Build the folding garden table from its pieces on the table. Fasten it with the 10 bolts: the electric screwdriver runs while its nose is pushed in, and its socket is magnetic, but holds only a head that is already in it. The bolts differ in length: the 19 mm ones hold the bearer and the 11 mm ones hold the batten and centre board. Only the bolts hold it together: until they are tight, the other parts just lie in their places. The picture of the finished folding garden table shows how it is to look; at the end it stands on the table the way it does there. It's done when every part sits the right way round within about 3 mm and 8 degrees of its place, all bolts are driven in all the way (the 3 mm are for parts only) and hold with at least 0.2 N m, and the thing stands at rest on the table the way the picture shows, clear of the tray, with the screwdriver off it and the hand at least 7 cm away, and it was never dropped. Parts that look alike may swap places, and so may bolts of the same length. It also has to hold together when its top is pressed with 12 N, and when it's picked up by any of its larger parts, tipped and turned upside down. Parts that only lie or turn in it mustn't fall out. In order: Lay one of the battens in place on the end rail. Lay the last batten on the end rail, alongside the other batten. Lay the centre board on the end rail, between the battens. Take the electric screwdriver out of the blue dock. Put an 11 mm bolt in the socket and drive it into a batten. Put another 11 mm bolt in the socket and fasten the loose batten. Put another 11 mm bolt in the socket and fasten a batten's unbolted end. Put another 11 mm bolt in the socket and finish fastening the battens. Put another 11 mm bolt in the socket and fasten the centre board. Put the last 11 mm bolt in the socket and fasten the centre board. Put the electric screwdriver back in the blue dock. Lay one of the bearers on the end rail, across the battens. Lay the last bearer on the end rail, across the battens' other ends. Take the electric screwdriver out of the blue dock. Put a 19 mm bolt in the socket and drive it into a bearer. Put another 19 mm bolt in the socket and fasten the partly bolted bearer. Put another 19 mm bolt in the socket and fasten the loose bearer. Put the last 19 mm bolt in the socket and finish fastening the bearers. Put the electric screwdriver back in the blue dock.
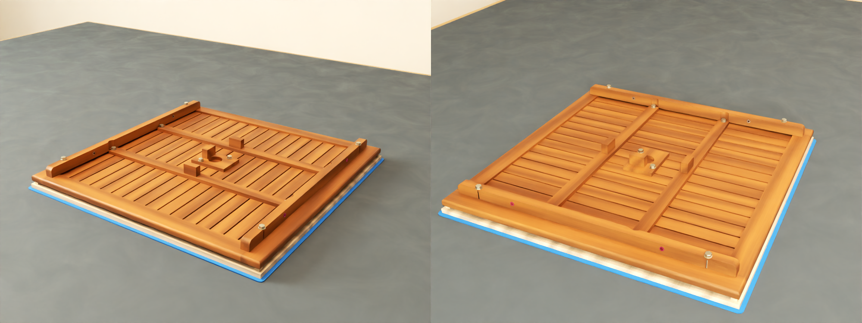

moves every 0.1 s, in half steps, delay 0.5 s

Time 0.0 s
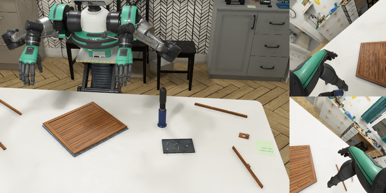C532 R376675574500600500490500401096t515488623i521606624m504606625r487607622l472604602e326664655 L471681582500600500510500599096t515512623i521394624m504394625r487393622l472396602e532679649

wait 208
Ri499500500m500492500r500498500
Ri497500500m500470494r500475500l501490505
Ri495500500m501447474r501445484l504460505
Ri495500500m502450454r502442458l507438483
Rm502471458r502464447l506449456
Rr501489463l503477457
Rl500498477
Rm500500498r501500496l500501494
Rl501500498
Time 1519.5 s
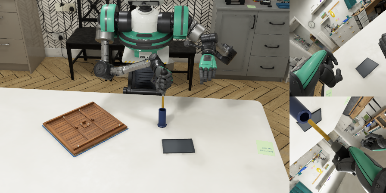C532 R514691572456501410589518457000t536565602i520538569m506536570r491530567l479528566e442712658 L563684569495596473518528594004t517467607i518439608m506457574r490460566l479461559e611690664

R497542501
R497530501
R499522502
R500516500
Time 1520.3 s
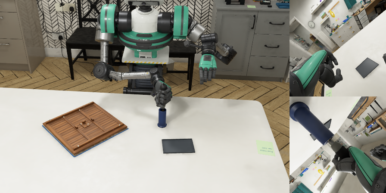C532 R514712572456501410589518457000t536565602i520538569m506536570r491530567l479528566e440716663 L563684569495596473518528594004t517467607i518439608m506457574r490460566l479461559e611690664

hold
hold
hold
R500498500i500508487
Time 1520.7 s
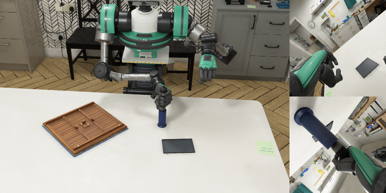C532 R514715572456501410589518457000t536565602i520538569m506536570r491530567l479528566e440717664 L563684569495596473518528594004t517467607i518439608m506457574r490460566l479461559e611690664

Rm500507482
hold
Ri501508487
hold
R499500502
R499504502
R500506500
R500506500
hold
Rm501507482
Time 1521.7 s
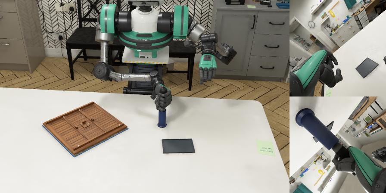C532 R514716572456501410589518457000t536565602i520538569m505536570r491530567l479528566e440717664 L563684569495596473518528594004t517467607i518439608m506457574r490460566l479461559e611690664

Rr499513484
hold
hold
hold
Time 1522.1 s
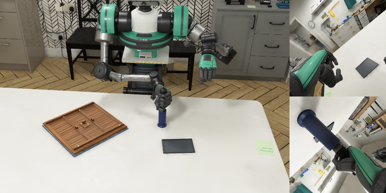C532 R514717572456501410589518457000t536565602i520538569m505536570r491530567l479528566e440717665 L563684569495596473518528594004t517467607i518439608m506457574r490460566l479461559e611690664

Rt499506496
Rm500507482l498512481
R502502501t499500500i500501498m500500497r499503495l500506492
Rt499496504i500499505m500501499
Rt499480516i500501529m500501512r499501501l500505493
Rt491456523i502527552m499523542r499511530l500504511
Rt487440517i503562548m499551551r497543551l496524536
R498500496497500501500t484451506i502564523m499560538r497565546l492558538
Rt487473498i499537501m499540512r496559521l493564521
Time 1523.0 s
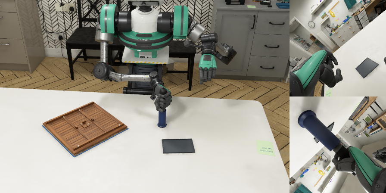C532 R514717572457502410589518458000t536565602i520537569m506536570r491530568l479529566e440717665 L563684570495596473518528594004t517467607i518439608m506457574r490460566l479461559e611690664

R498498499499500502500t491480494i499515496m500522500r501532503l498548498
Rt493485495i499506498m500512499r501513498l502518495
Rt497493498r501508499l502507497 L500500500
Rt500501501r500506499l500504498
